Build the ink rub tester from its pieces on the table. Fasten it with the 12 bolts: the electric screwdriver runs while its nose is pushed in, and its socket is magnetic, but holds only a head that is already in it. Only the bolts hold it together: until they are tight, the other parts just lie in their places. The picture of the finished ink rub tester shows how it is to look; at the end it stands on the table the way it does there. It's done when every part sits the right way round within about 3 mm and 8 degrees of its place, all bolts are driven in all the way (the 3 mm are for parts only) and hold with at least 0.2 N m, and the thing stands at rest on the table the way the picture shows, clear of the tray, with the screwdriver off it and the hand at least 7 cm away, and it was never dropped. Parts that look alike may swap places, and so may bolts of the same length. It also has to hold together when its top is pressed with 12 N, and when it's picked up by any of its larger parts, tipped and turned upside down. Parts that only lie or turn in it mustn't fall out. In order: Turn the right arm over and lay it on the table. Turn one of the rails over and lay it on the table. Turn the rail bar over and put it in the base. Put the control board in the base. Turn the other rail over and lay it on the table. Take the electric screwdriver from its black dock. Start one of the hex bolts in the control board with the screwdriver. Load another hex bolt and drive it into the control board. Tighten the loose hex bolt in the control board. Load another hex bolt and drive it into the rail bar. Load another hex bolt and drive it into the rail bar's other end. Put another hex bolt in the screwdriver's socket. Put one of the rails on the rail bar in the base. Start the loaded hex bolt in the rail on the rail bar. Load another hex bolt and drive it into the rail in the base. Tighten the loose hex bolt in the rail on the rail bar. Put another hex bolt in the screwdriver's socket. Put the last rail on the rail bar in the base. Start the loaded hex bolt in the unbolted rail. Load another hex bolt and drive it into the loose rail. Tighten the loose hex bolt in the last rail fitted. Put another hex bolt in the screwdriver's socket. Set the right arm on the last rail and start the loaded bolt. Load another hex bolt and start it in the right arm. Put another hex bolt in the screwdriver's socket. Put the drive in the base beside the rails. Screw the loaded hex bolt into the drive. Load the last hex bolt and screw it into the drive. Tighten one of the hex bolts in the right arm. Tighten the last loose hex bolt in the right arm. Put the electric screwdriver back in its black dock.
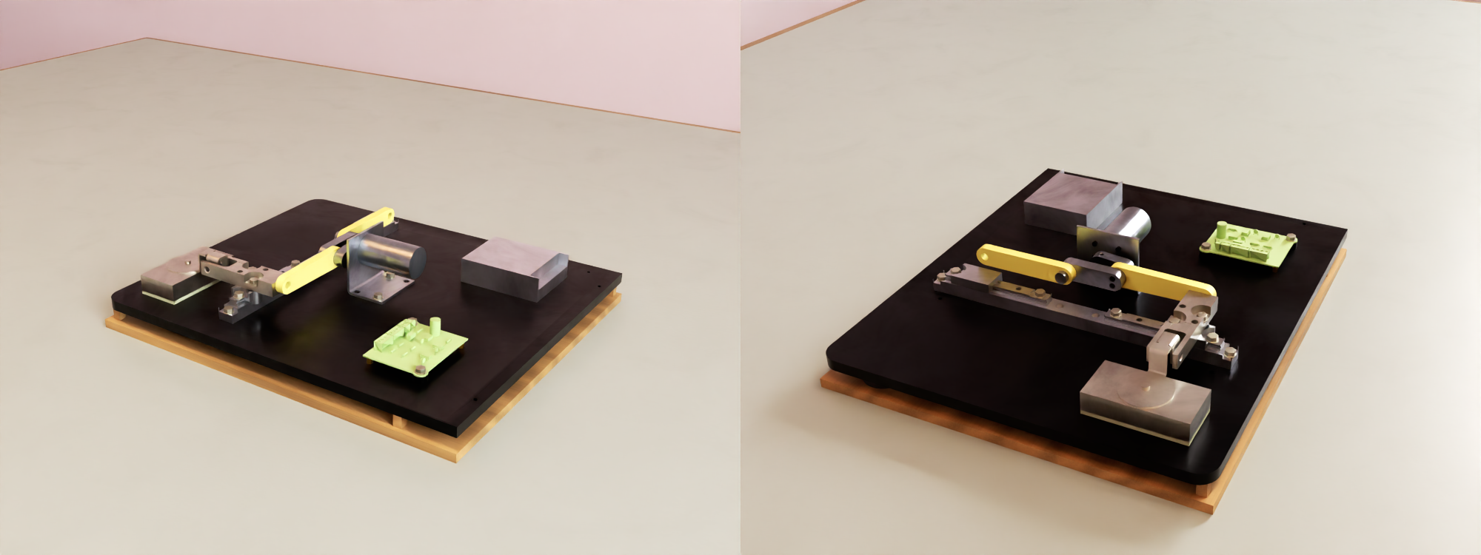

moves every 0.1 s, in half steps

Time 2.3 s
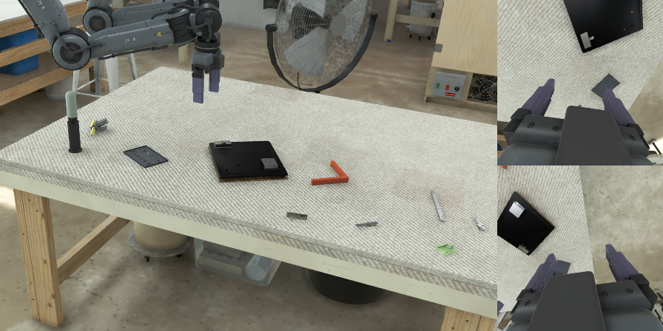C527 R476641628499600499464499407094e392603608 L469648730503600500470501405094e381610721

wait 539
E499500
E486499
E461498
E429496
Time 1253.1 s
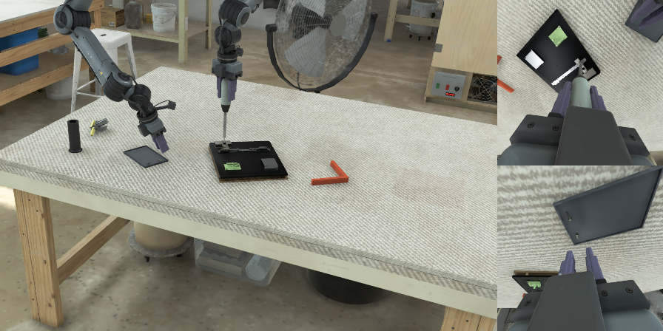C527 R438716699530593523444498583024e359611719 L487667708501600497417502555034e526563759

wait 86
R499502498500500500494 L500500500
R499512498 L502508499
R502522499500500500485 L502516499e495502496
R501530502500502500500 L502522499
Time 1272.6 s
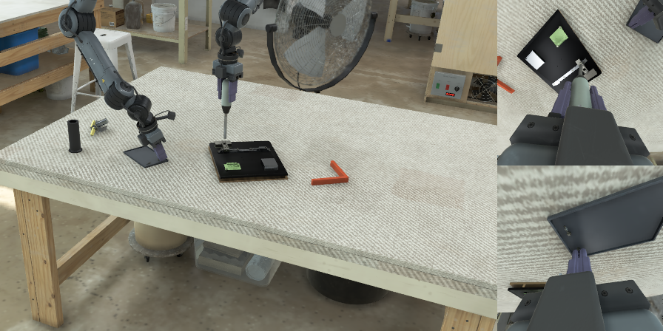C527 R438726699531593522445498584002e363613718 L487667708501600497417502555034e526564759

L498486501
Le500492497
hold
L500498500
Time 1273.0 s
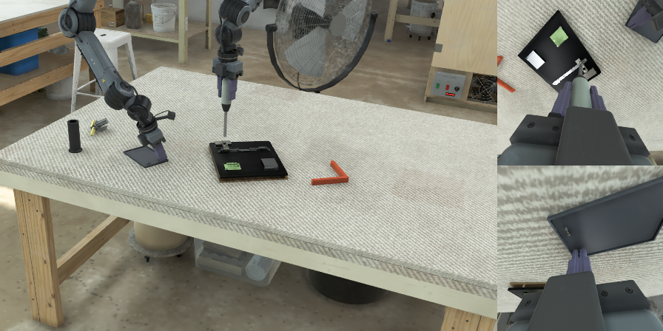C527 R438726699531593522445498584002e363612718 L487666708501600497417502555034e526562759

hold
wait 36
R500496503
R500486503
R503468500497496500500
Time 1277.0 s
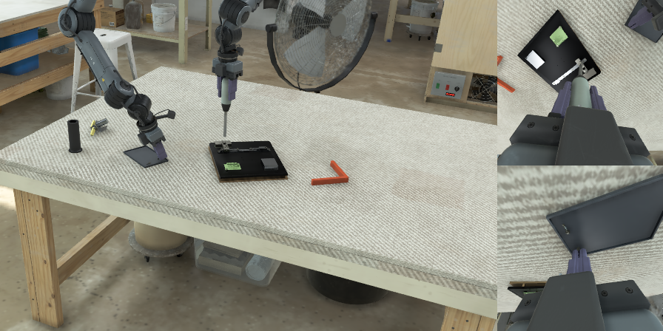C527 R437724699531593522445498584002e363612718 L487666708500600497417502555034e526562759

R507456500493492498500
R523460498485482493500
R539476499478470491500e484496485
R550486498472464489500
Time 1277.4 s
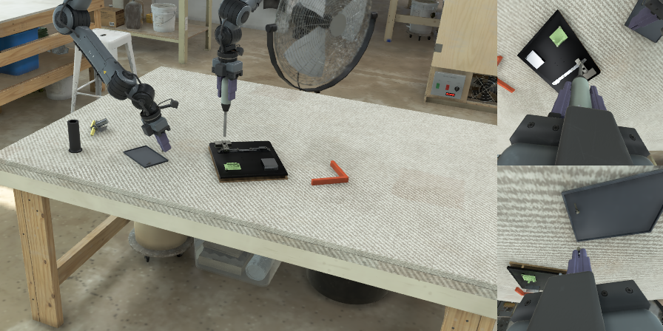C527 R442717699532593517434509575002e358611718 L487666708501600497417502555034e526562759

R554488495468460486500
R555490497467458485500
R556492499467458485500
R556490501465458486500
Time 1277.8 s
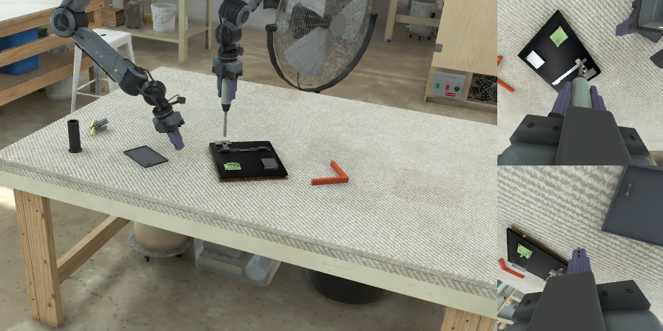C527 R454715698538592504417532545002e359611712 L487666708501600497417502555034e526562759

R554488503465458486500
R552488504468458486500
R552490504468458486500e520504466
R557488503467458485500
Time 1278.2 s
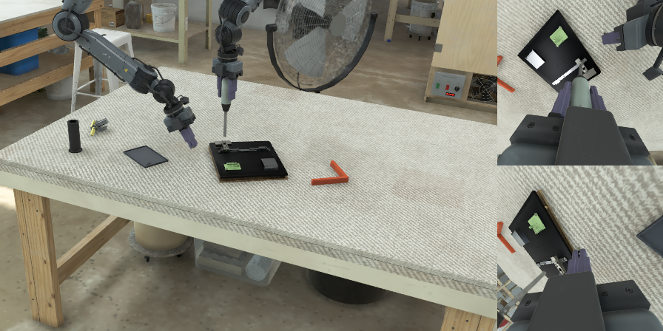C527 R466712699548588495413548506002e362612706 L487666708501600497417502555034e526562759

R558486502465458486500
R557486503466458488500 L500490500
R558488505468458486500 L500478500
R557488503468458486500 L504462499
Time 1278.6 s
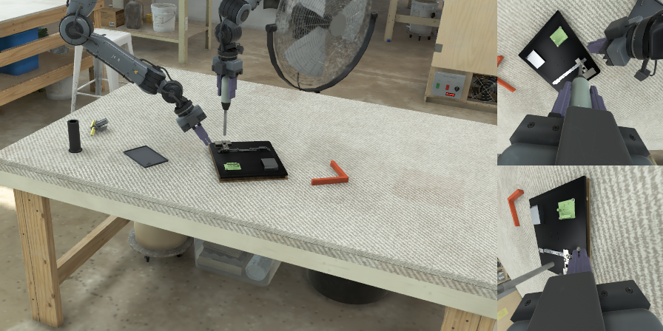C527 R479710699559580491423553466002e369613700 L487664708500600497417502555034e527561759

R557486503468458486500 L509450498
R556488501467458485500 L524450495
R556490501465458486500 L544458492
R554492503466458488500 L567466486e522466513
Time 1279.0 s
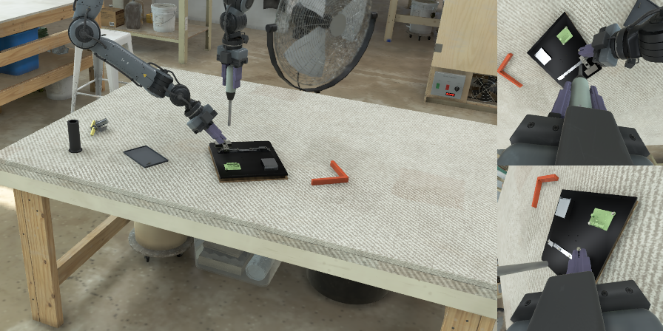C527 R491707699570571492445546430002e377614694 L492654707500600497417502555034e531555761

R554492505468458486500 L584472483
R552490504468458486500 L585472480
R554488505466458488500 L573472481
R554488505465458486500 L554478485
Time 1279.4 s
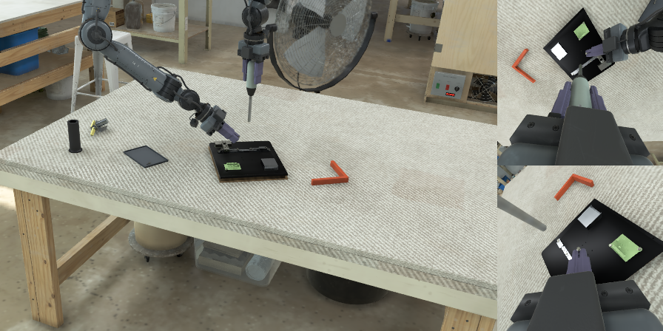C527 R504705699578562499476529407002e386614688 L509648703500600497417502555034e535549764

R555490507467458485500 L533486491
R549490506471462487500e553492471 L512494496
R541492505473468490500
R527494500481476494500
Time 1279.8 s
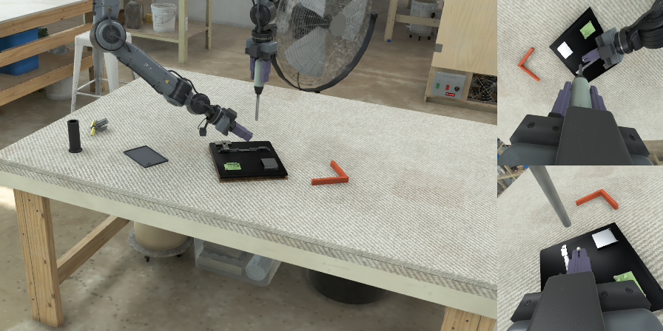C527 R515703700583555509506507400002e397613683 L514647702501600497417502555034e536548764

R517498503489484495500
R508500501493492498500 L500498500
hold
hold
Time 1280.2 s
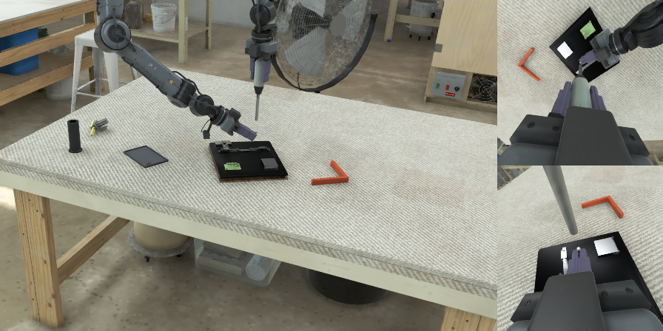C527 R517702701584554512514500401002e400612682 L514647702501600497417502555034e536548764

hold
hold
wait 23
R500496500
R500486500
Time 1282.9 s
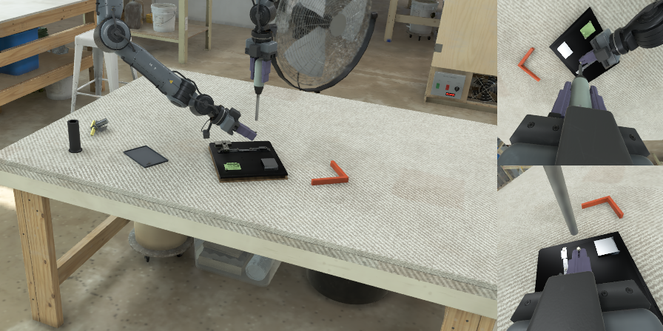C527 R517701701584554512513501401002e400612682 L514647702501600497417502555034e536548764

R499476498
R498462494500498500500
R498458494
R499466496500498500500
